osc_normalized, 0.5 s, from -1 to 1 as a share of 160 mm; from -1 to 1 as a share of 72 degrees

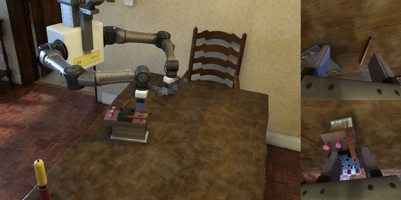R 660 -130 230, 0 0 -100, 53 -85 0, 44. L 528 307 96, 0 0 -100, -8 -100 0, 80. Base. Camera 1515 -1132 1046, -54 67 -51, 77 64 4

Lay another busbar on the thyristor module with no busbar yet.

[0.000, 0.000, 0.000, 0.000, 0.000, 0.000, 0.06, -0.002, 0.000, -0.032, -0.002, 0.003, 0.000, 0.15, 0.000, 0.000, 0.000]
